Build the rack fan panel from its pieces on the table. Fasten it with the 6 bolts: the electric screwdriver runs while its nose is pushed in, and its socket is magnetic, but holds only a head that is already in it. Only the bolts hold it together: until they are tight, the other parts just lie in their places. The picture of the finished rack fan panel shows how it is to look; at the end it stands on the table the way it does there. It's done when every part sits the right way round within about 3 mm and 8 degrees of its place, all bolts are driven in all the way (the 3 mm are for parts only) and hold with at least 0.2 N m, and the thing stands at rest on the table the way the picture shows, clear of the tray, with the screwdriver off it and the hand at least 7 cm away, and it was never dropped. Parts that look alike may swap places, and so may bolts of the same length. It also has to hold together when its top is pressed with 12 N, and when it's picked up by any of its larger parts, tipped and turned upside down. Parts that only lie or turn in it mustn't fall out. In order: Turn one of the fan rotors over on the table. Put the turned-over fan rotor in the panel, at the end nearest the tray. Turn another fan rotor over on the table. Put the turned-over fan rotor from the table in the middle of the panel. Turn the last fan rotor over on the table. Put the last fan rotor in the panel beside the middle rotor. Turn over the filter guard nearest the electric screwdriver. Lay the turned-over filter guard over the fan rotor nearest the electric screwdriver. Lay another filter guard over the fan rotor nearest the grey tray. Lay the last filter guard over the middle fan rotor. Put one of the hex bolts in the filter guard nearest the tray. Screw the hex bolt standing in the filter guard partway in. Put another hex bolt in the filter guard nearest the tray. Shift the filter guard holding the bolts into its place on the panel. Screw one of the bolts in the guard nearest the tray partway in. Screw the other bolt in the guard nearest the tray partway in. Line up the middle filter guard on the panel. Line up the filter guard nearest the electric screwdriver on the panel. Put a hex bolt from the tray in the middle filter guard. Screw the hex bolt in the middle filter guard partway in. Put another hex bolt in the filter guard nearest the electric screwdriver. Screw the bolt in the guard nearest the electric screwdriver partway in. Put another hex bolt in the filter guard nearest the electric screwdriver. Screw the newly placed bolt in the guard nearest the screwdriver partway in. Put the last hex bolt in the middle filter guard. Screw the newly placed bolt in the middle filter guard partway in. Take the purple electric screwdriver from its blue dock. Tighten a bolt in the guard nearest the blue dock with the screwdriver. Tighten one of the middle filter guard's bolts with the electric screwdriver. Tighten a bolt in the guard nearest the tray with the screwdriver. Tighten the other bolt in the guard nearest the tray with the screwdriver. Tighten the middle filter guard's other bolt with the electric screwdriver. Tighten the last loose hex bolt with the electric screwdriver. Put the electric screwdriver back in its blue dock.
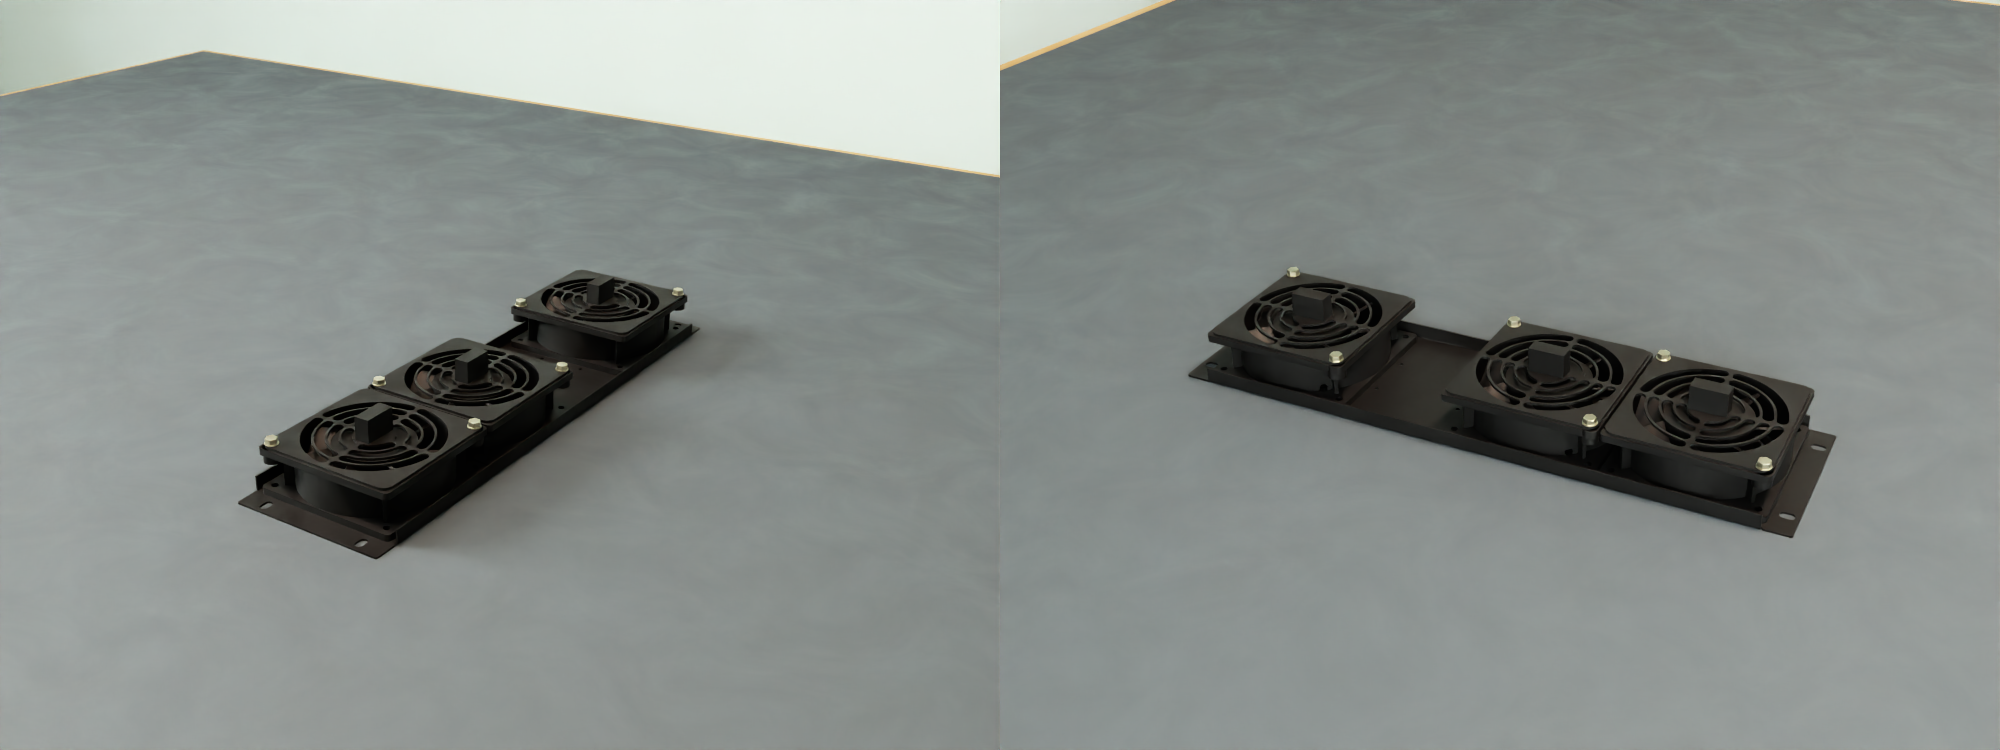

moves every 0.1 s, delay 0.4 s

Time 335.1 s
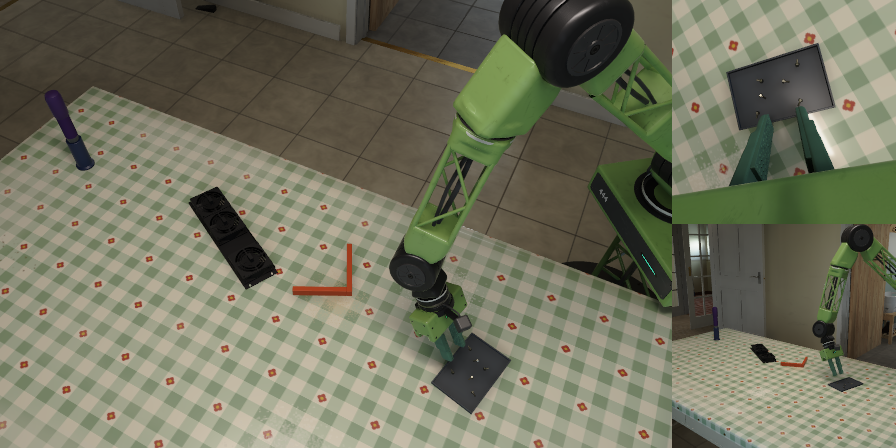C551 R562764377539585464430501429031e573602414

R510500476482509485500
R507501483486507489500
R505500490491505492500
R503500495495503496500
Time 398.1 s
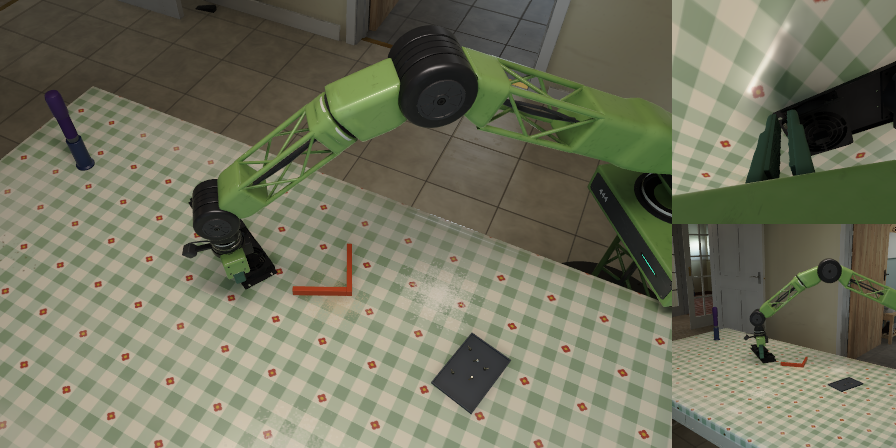C551 R447768424505600502463500593011e539642439

R502497500499472500500
R502498500498464500500
R502499500498460499500
R502499501498459499500
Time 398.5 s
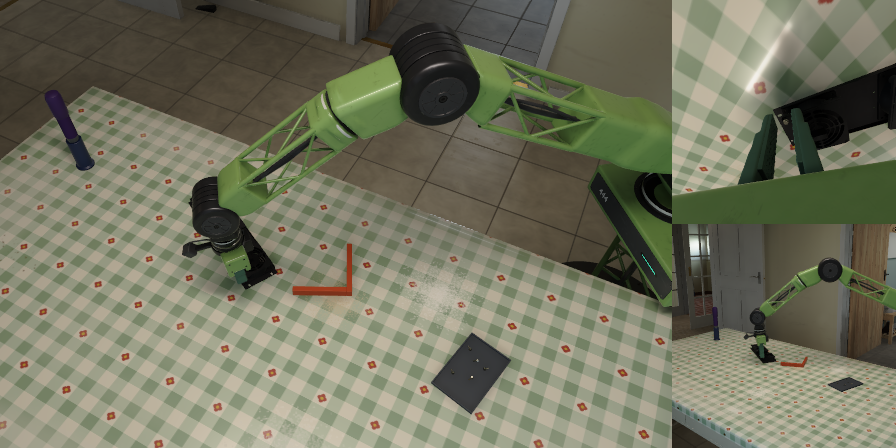C551 R447766424505600502459501591020e540641439

R502498501498459499500
R501499502497464501500
R500500502497470504500
R500500502498481505500
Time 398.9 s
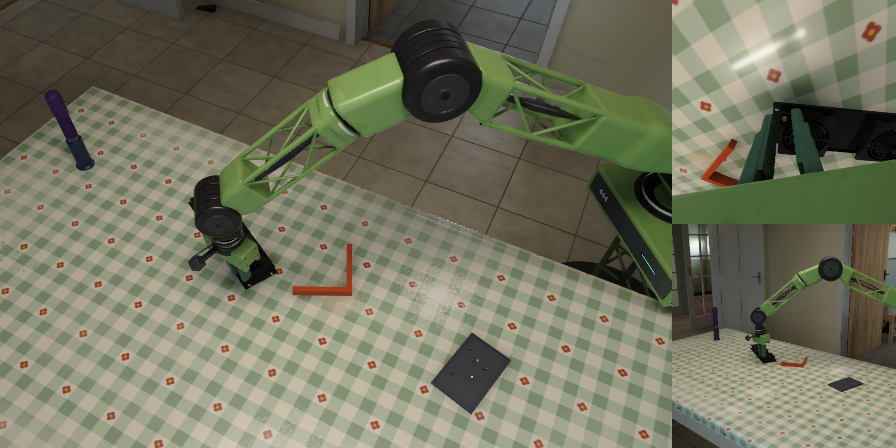C551 R449765424505600501416503555020e540639439

hold
R500501499499499500500
R500500499
R500500500500500500500
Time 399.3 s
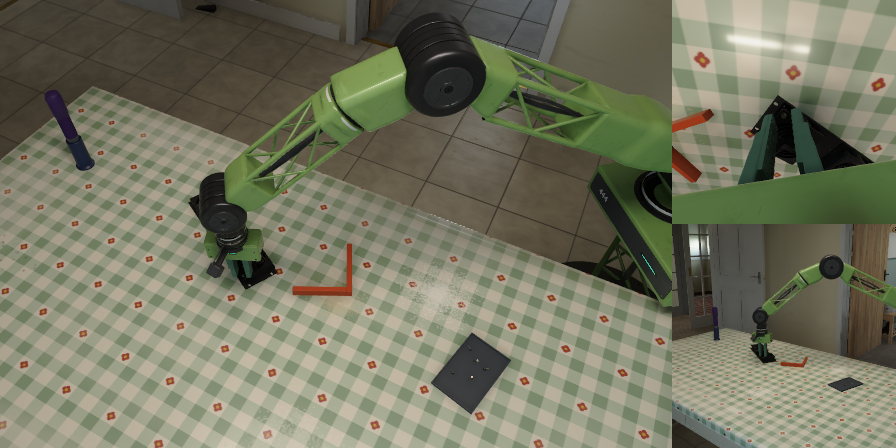C551 R450765425501600499400501508020e541637440

hold
hold
hold
hold
